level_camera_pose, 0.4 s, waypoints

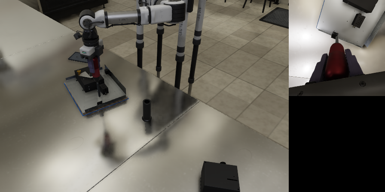R -224 616 934, 0 100 -1, 40 1 92, 36. Base. Camera 856, 0 64 77, 100 0 0
R444654484500600499540501592036 B500500500

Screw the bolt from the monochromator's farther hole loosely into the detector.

R445654484500600500539500592000
